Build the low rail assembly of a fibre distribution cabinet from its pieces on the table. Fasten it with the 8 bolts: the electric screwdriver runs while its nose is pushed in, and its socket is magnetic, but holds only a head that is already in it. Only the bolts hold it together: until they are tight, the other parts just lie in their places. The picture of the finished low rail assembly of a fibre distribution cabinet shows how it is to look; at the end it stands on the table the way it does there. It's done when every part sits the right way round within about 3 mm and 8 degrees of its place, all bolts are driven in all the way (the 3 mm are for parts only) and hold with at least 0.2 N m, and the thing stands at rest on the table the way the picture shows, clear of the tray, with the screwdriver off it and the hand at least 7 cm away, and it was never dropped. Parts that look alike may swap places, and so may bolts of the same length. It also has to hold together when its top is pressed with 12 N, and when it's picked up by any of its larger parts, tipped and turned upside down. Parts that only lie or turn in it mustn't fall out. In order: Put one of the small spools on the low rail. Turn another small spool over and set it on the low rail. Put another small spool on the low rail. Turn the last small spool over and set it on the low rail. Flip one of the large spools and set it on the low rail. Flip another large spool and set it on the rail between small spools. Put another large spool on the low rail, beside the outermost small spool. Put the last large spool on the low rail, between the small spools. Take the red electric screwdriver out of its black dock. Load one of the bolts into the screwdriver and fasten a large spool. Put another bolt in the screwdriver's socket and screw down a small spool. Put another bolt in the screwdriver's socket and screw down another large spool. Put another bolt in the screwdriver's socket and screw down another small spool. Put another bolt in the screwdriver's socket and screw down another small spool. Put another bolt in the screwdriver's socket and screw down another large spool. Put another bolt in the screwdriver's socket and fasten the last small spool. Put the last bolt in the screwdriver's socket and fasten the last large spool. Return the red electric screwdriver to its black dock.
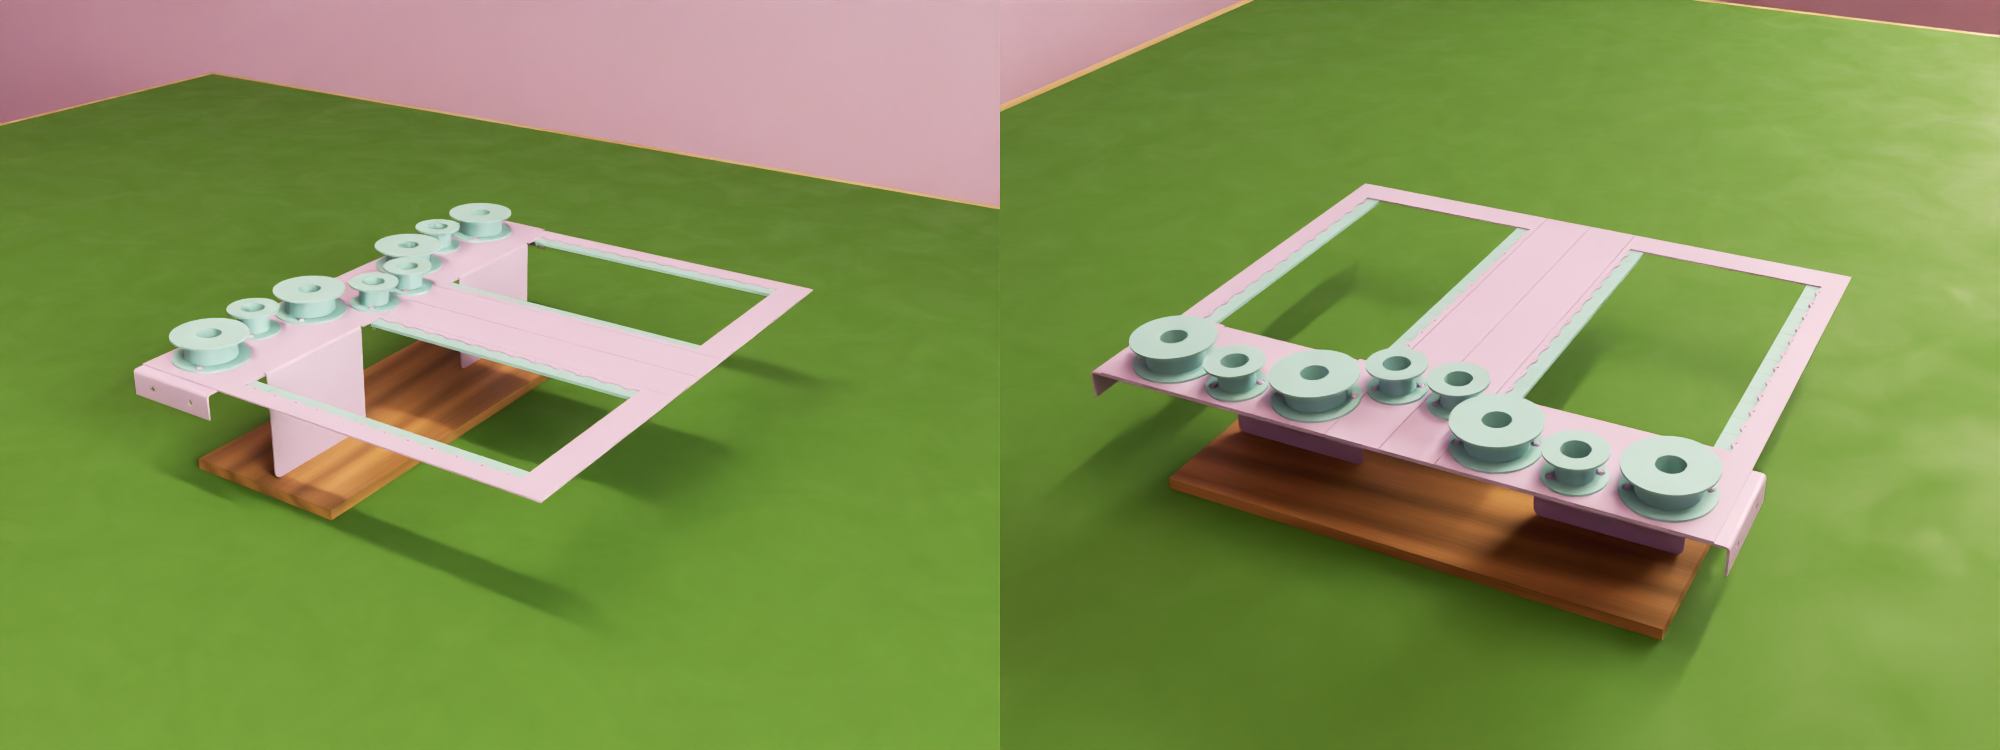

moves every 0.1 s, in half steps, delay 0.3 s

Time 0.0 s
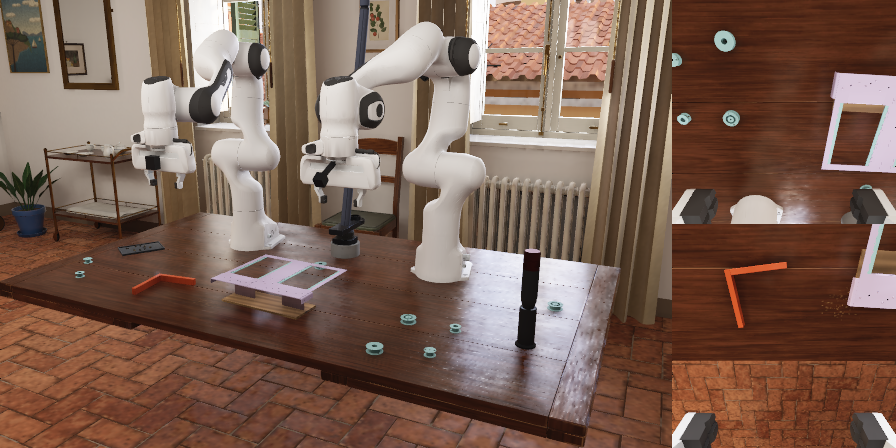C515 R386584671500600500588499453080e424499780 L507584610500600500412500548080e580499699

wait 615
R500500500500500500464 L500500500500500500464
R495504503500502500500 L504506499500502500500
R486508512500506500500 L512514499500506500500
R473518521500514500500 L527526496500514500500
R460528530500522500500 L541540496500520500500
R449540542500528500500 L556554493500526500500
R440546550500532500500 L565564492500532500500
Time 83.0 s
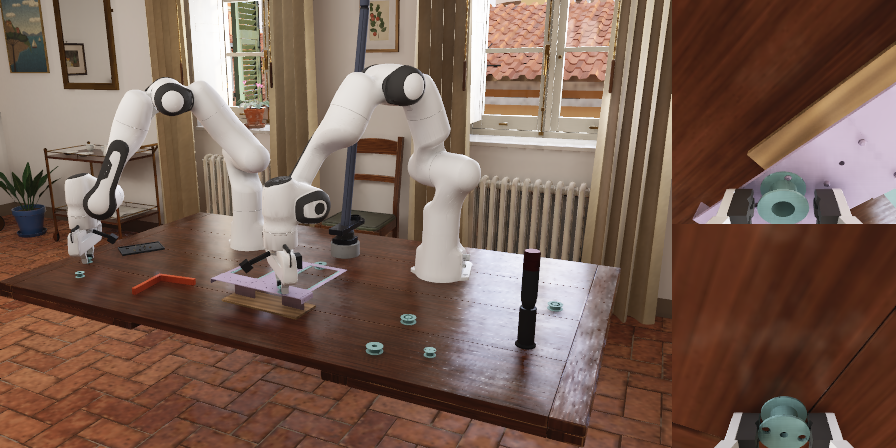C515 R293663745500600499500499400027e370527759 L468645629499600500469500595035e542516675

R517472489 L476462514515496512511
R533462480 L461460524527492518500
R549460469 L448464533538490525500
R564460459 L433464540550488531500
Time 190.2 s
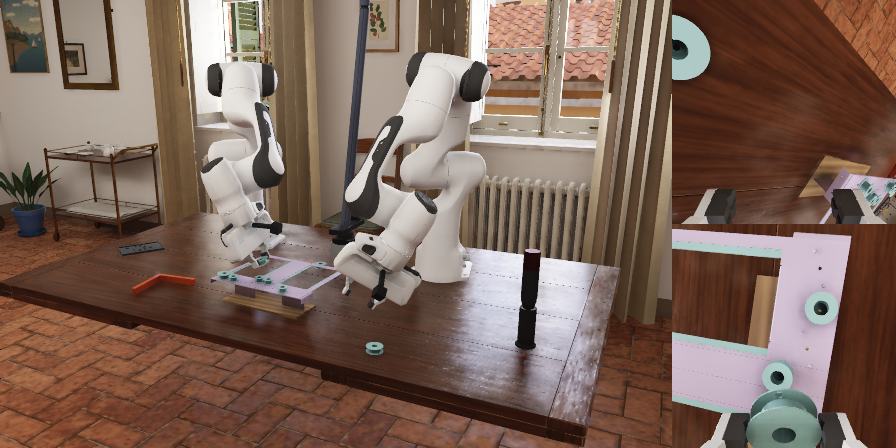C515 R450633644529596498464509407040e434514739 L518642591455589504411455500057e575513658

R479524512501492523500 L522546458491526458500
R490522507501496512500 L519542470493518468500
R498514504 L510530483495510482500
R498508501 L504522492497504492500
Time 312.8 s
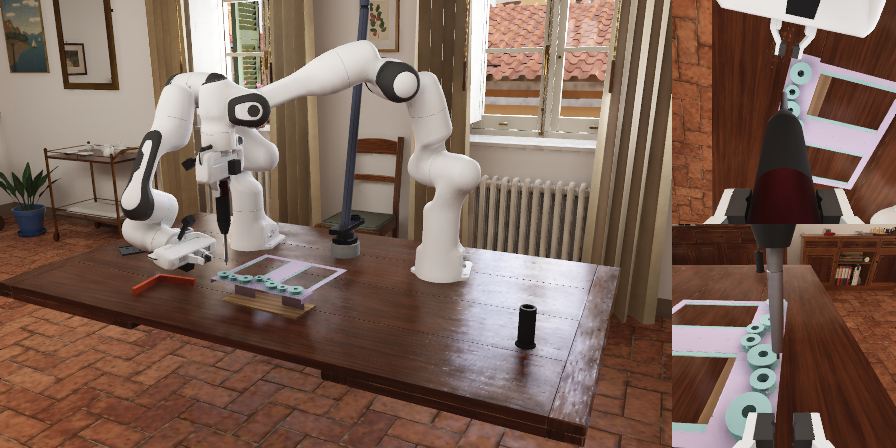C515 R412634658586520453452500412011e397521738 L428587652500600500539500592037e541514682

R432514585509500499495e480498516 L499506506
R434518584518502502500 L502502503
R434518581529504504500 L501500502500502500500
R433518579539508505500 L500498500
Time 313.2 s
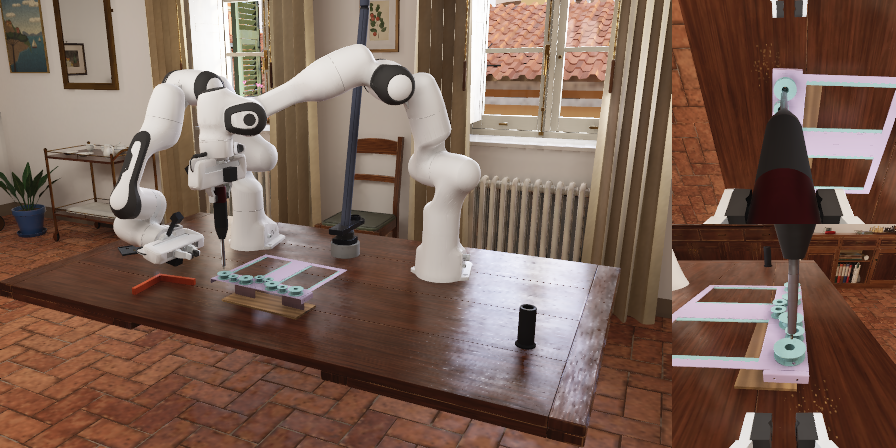C515 R399636676586520453452501413014e392520743 L425592657500600500550500587037e540515682

R433518579548514506500
R435518583554518509500
R435518583556520511500
R434518581556522511500
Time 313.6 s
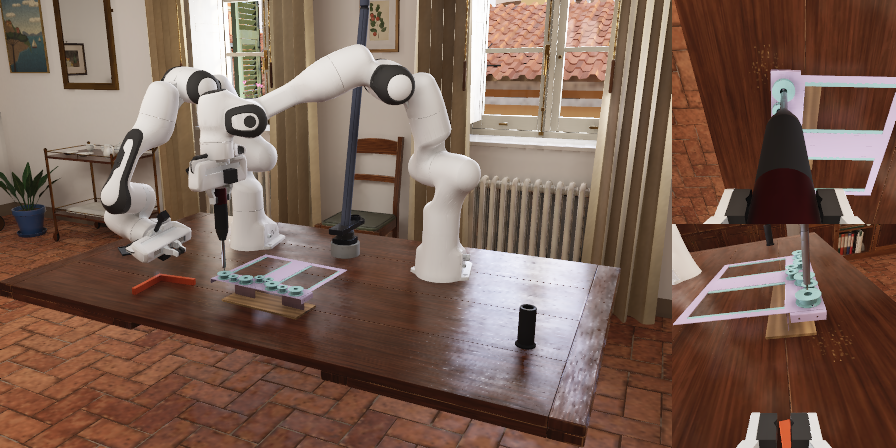C515 R383640696582536455445523420008e391517748 L426592657500600500551500586037e540515682

R432518582554526512500
R429514584553528515500
R433512587552530516500
R438510583549534515500
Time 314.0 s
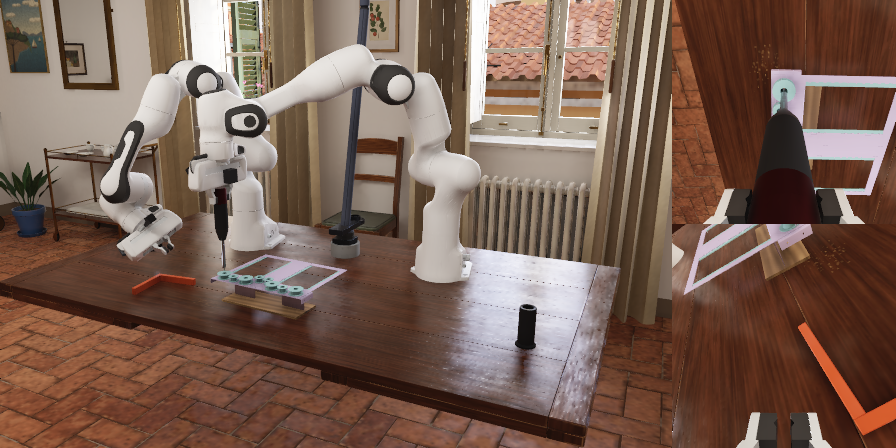C515 R371644712573556459433545441008e393513755 L426592657500600500551500586037e540515682

R440512582547536516500
R434516581546538517500
R431516580544540519500
R432516582541542521500
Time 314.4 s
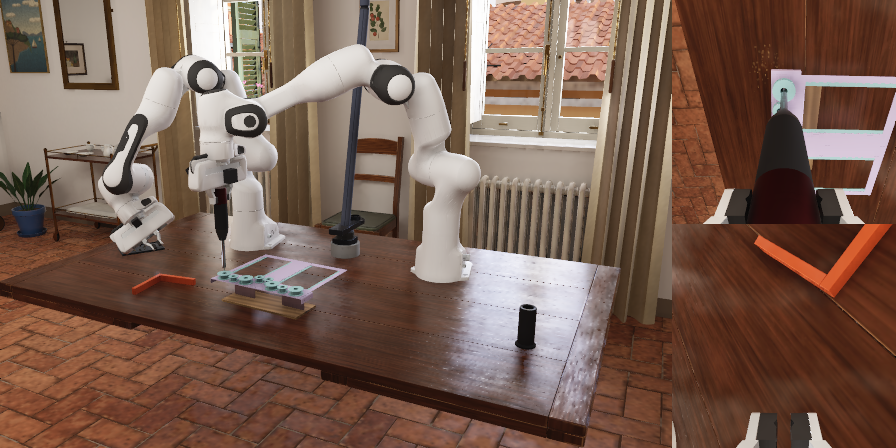C515 R357646730557575468418553478008e395509760 L426592657500600500551500586037e540515682

R434514584536542521500
R433514587535544522500
R429516587533546524500
R427516585531548525500
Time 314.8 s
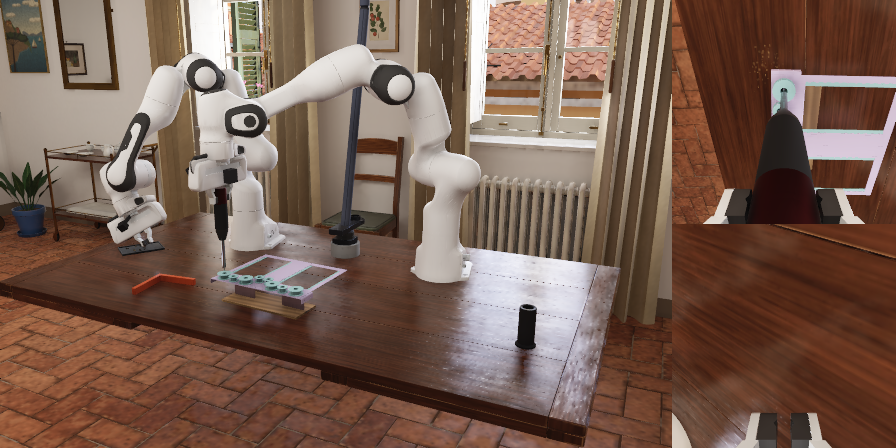C515 R343649747538590478411542519008e395509762 L426592657500600500551500586037e540515682

R431520583528546527500
R435522578524544528500
R447528565517538522500
R462530547512528518500
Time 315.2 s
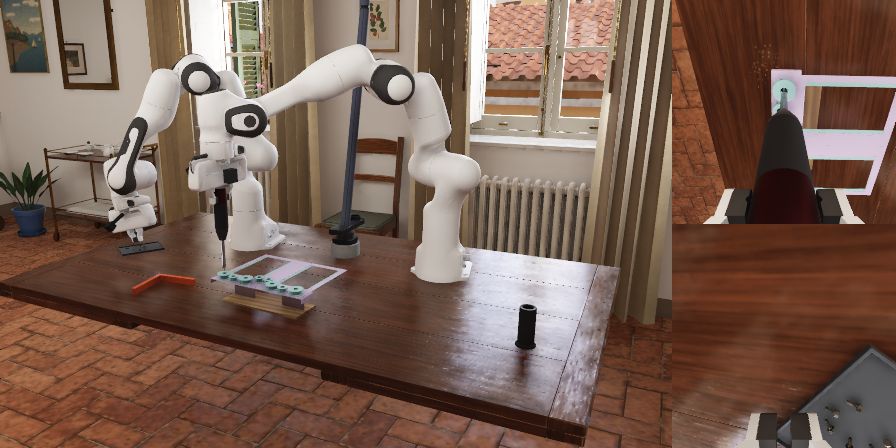C515 R328652766517598490420520556008e390512758 L426592657500600500551500586037e540515682

R477528527509516513500
R487522513504508507500
R493514504502504503500
R498508504
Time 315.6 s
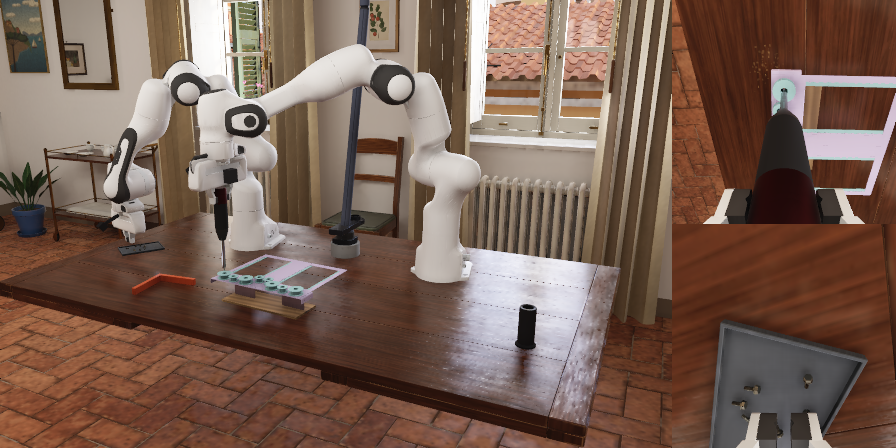C515 R319658778501600499435501576008e383518754 L426592657500600500551500586037e540515682

R500504500
hold
hold
hold
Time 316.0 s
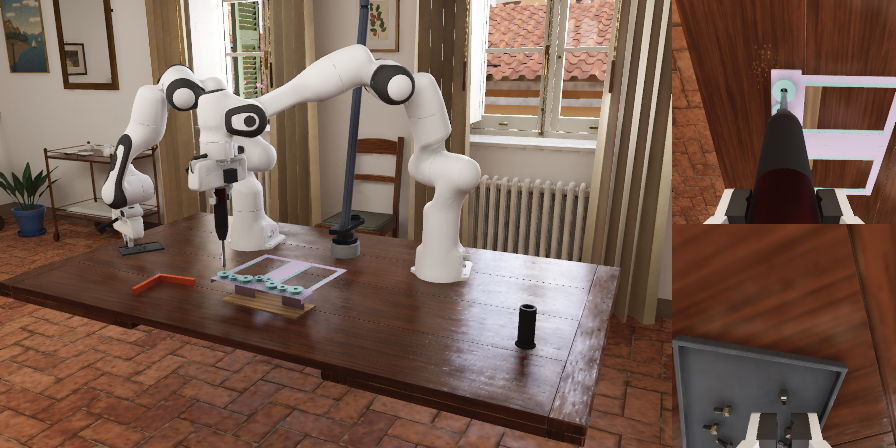C515 R318661779499600501437499577008e381520753 L426592657500600500551500586037e540515682

hold
hold
hold
hold
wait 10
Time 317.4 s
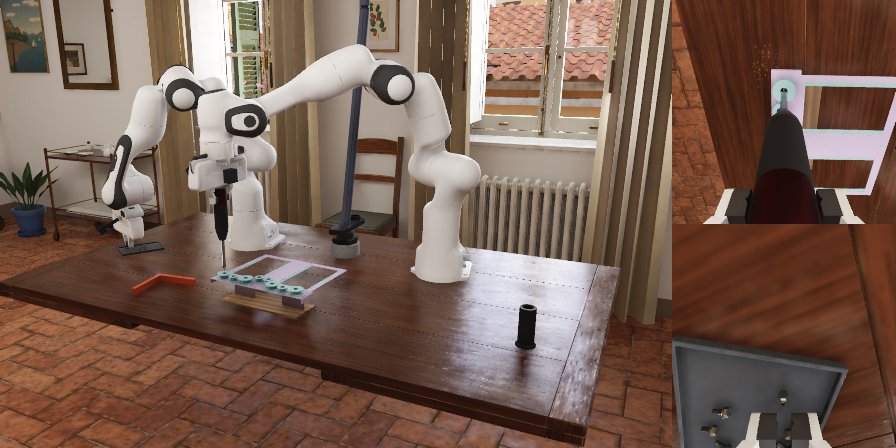C515 R318661779499600501437499577008e381520753 L426592657500600500551500586037e540515682

hold
hold
hold
hold
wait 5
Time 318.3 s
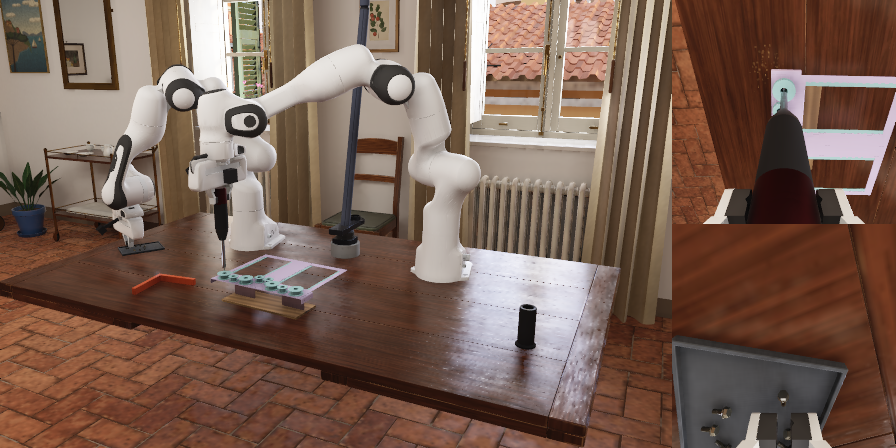C515 R318661779499600501437499577008e381520753 L426592657500600500551500586037e540515682

hold
hold
hold
hold
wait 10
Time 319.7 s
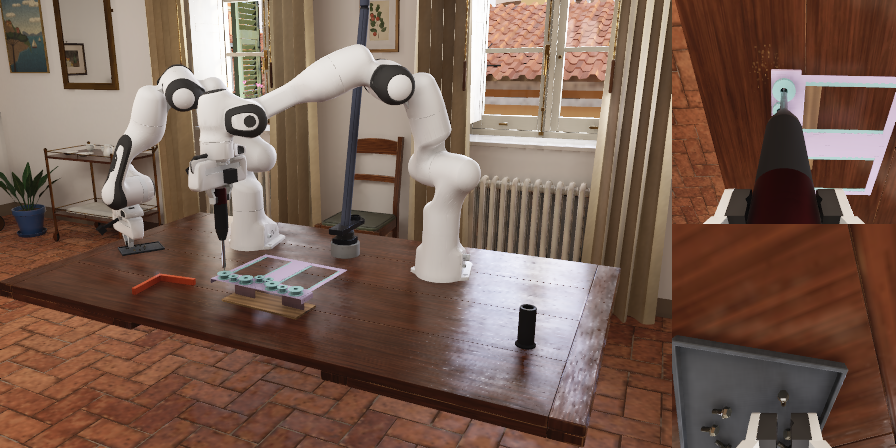C515 R318661779499600501437499577008e381520753 L426592657500600500551500586037e540515682

hold
hold
hold
hold
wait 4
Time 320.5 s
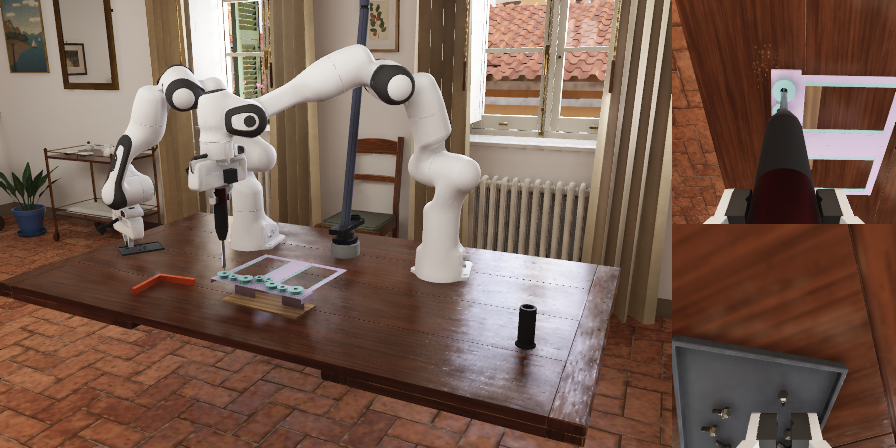C515 R318661779499600501437499577008e381520753 L426592657500600500551500586037e540515682

hold
hold
hold
hold
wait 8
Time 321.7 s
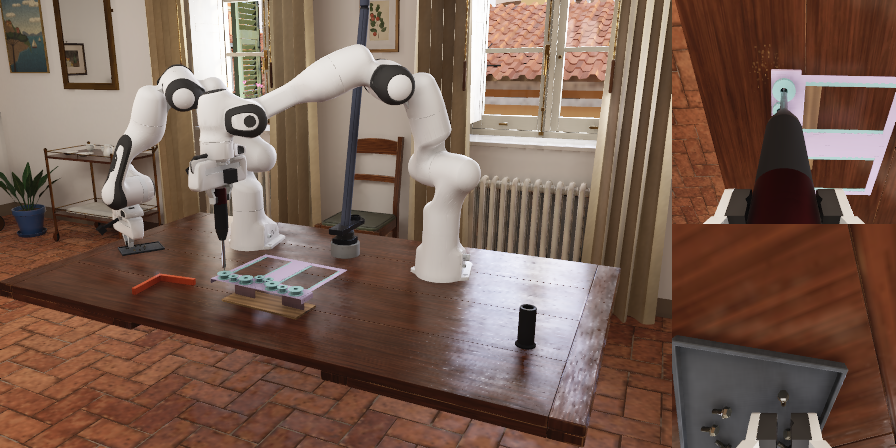C515 R318661779499600501437499577008e381520753 L426592657500600500551500586037e540515682

hold
hold
hold
hold
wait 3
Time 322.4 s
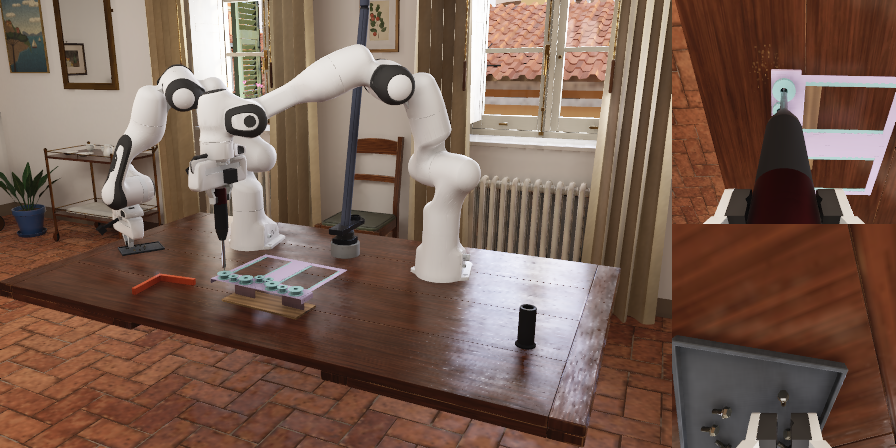C515 R318661779499600501437499577008e381520753 L426592657500600500551500586037e540515682

hold
hold
hold
hold
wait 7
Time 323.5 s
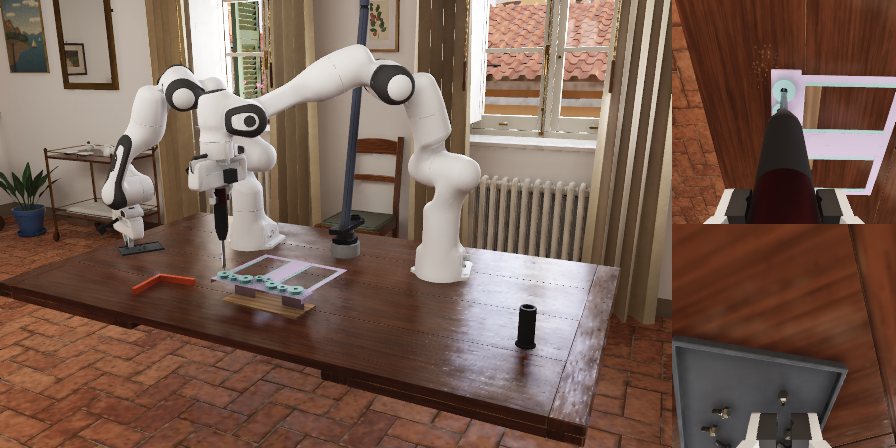C515 R318661779499600501437499577008e381520753 L426592657500600500551500586037e540515682

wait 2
L500498500
L500500500
L500504500
R501504502 L500506500
R500508500 L500508500
R500510500 L500510500
R500508500 L500512500
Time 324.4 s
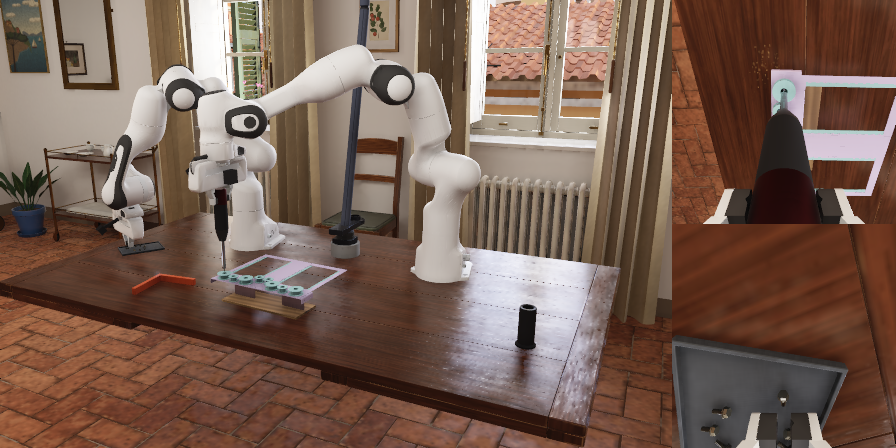C515 R318661779499600501437499577008e381520753 L426593657500600500551500586037e540515682

R500506500 L500512500
R500504500 L500510500
L500506500
hold
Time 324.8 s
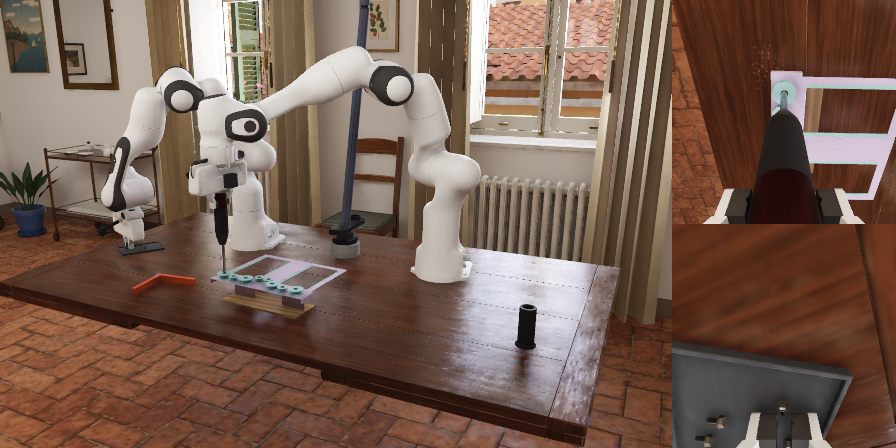C515 R318663779499600501437499577008e380522752 L426596657500600500551500586037e540515682

L500498500
hold
hold
hold
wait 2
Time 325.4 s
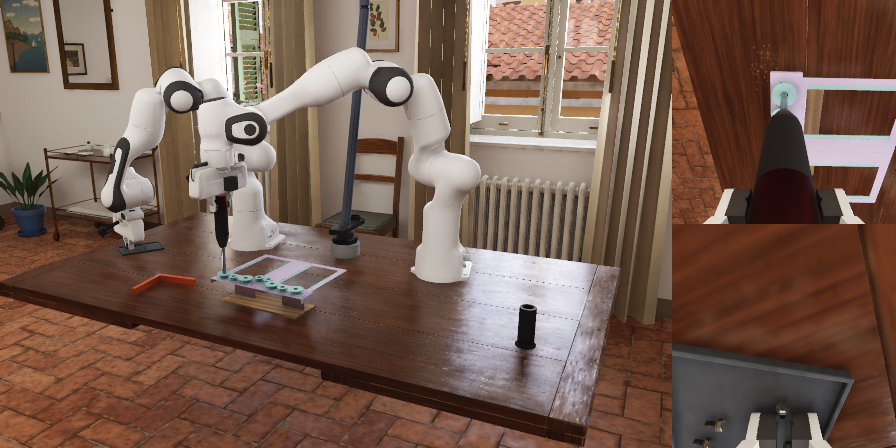C515 R318663780499600501437499577008e380522752 L426597657500600500551500586037e539516681

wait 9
R500500500500500500492
L500500500
L500502500
L500504500
L500504500
L500502500
L500502500
hold
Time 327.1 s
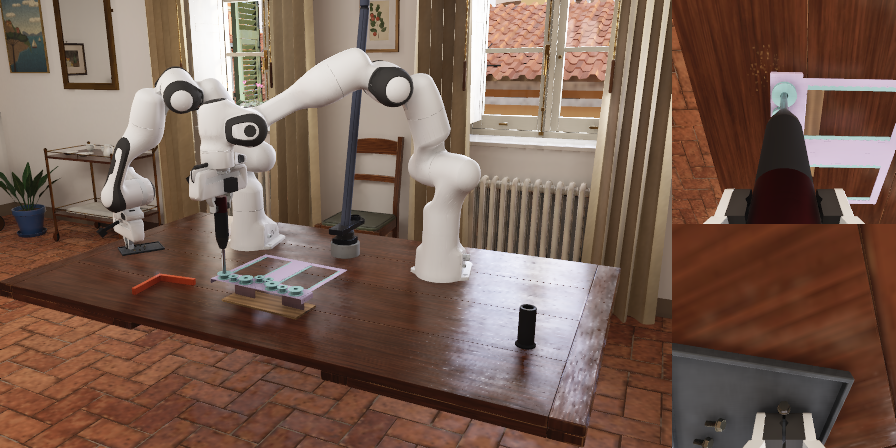C515 R318663780499600501437499577002e380522752 L426598657500600500551500586037e539516681

hold
hold
L500500500
L500498500
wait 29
R500498500 L500500500
R500494500 L500502500
R500490500 L500506500
R501486497500498500500 L500508500
R506478491499496498500 L500508500
R514472481497492495500 L500508500
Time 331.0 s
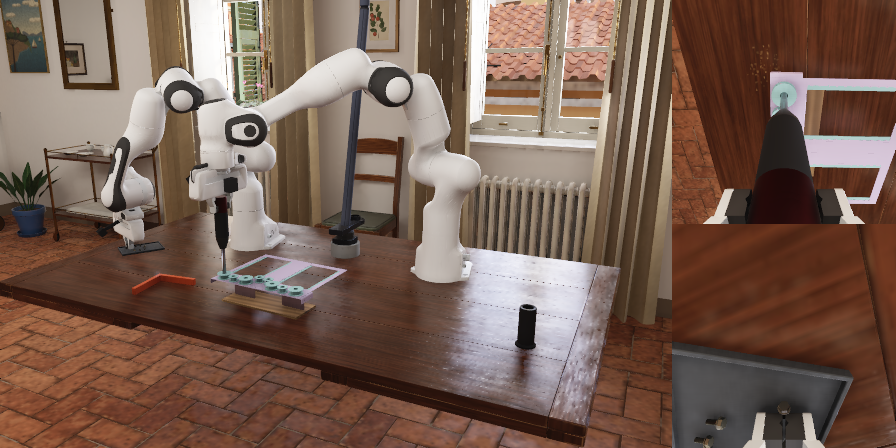C515 R318662780499600501437499577002e380521753 L426598657500600500551500586037e539516681

R523468470494486492500
R534470458492480488500
R543474446490476485500
R549480440487472485500
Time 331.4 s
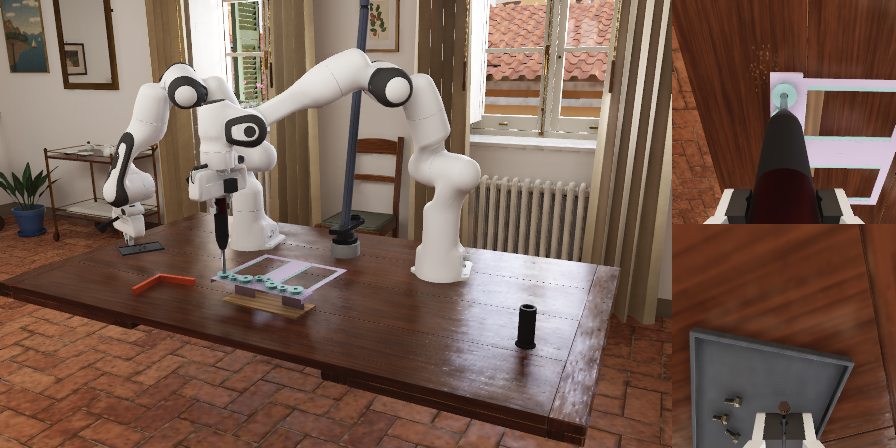C515 R320658777501600499433502574002e386516755 L425599657500600500551500586037e539516681

R551486436484470484500 L500508500
R553490435484470484500
R556490436483470485500
R556490436481472486500
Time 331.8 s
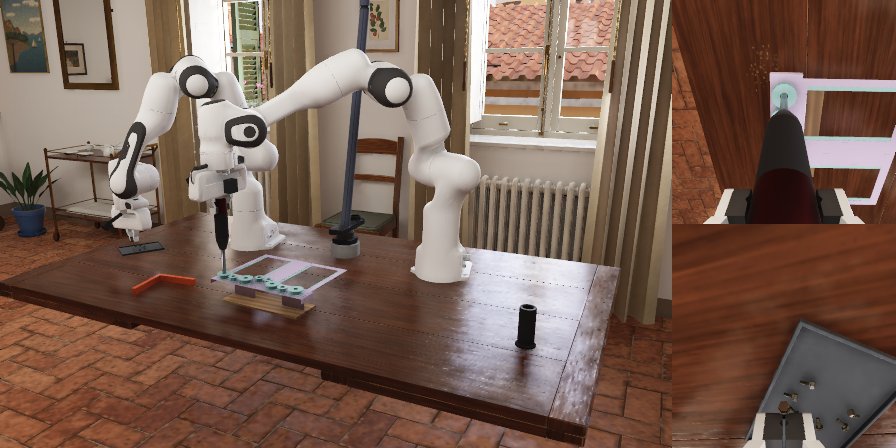C515 R329652765512599492421514560002e393510759 L425599657500600500551500586037e539516681

R556492436481472486500
R556492436481472486500
R556490436479472487500
R556490436478472489500 L500508500
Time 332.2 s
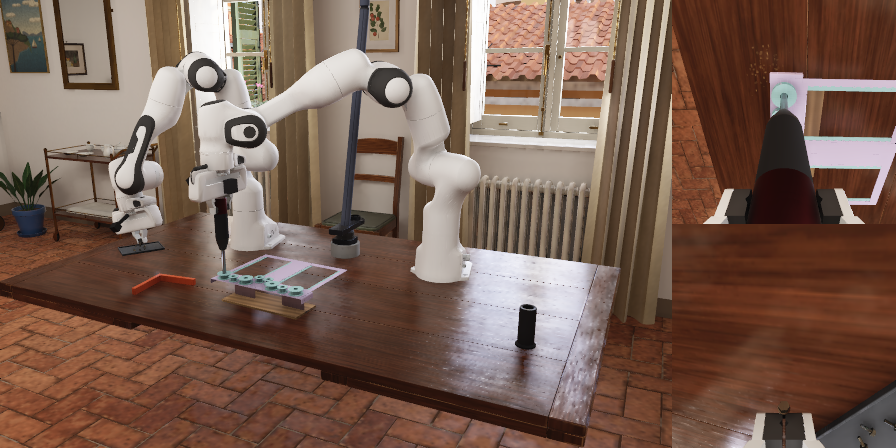C515 R341650751525596484412529539002e398507763 L425599657500600500551500586037e539516681

R557492437476472490500
R557492437476474490500
R557490437475476488500
R557490437473476489500
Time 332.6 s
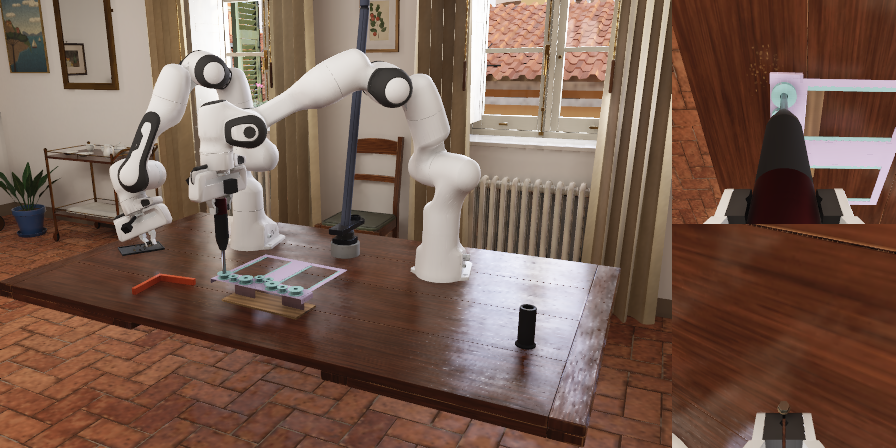C515 R353649738537590477410541514002e400506763 L425599657500600500551500586037e539516681

R559492438473476492500
R559492438473476492500
R559490438473476492500 L502508499
R558490439470478491500
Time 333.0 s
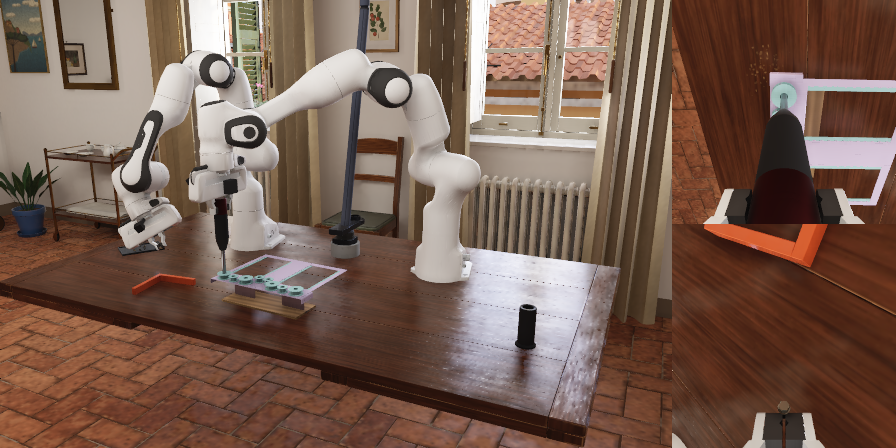C515 R365647724549582469413548488002e402506762 L425599657500600500551500586037e539516681

R559492441470480491500
R560492442471480493500
R561490440469480494500 L500508500
R561490440468482495500
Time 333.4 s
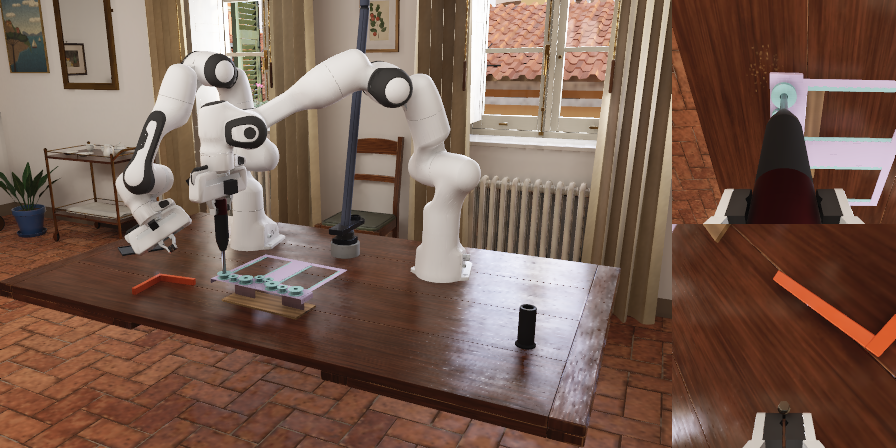C515 R378645711559572463420547463002e403507759 L425600657500600500551500586037e539516681

R560492442467484494500
R561492444467484494500
R561492444468484495500
R562490441466486496500
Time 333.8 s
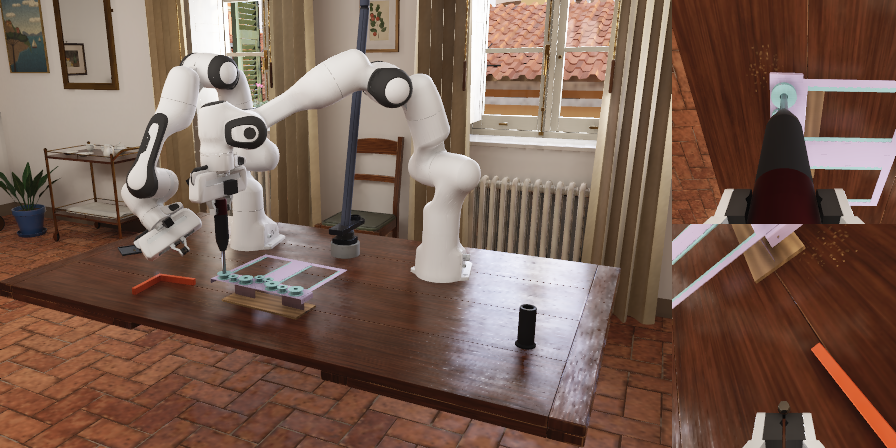C515 R391643699568560458429539442002e404508754 L425600657500600500551500586037e539516681

R561490444465486495500
R562492446465488495500 L500506500500500500500
R559492445466490496500
R559494448467490498500
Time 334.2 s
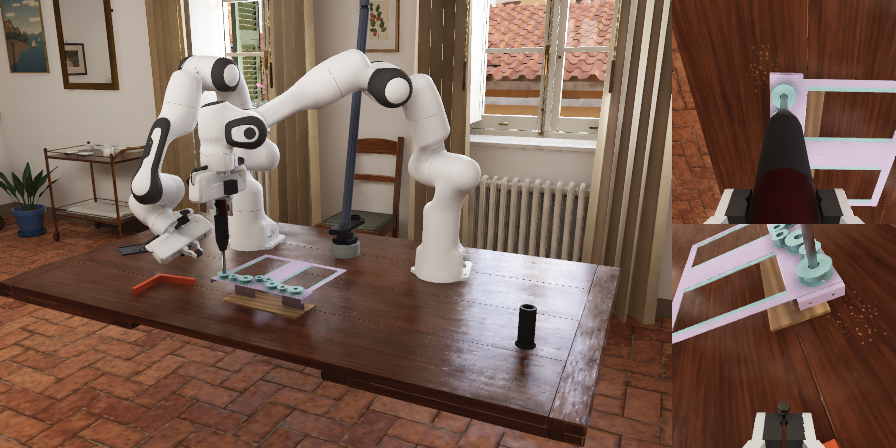C515 R405641687575547453438525426002e405511749 L425600657500600500550500587037e538516681

R555498453472492497500
R550506459479496497500
R542512469486498497500
R530516477
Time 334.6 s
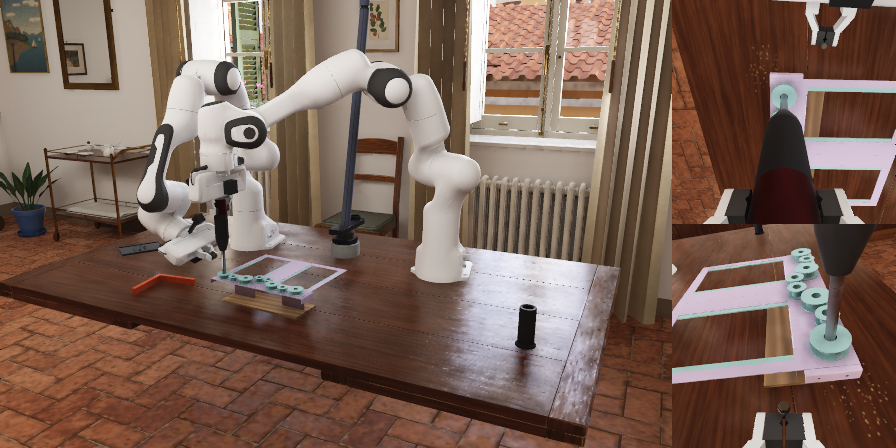C515 R418639675580534450446507416002e406514743 L425600657500600500551500586037e538516681

R522518485497502499500
R513518491
R507516496
R501514497
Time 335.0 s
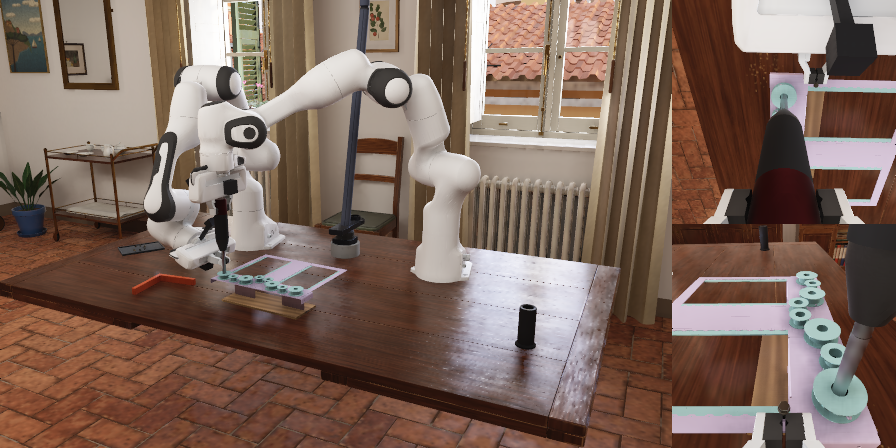C515 R426642669581528449447500415002e406518738 L425600657500600500551500586037e538516681

R500512500
R500508500
R500506500
hold
